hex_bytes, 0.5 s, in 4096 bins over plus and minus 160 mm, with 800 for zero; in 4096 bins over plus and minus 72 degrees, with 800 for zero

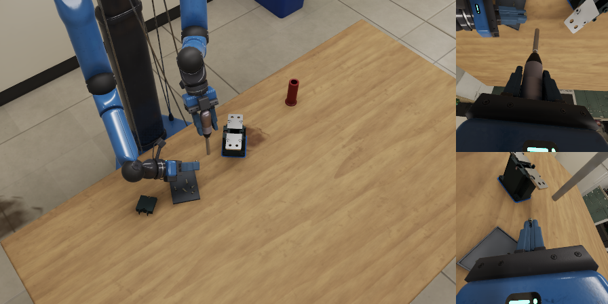R -122 1281 859, 84 41 35, 54 -68 -50, 3. L -71 1086 871, 20 88 -43, 91 0 41, 39. Base. Camera 1359, -1 81 58, 100 1 0

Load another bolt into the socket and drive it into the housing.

83888E86D6D28E7BBEFFF800800800800800800FD6800800800
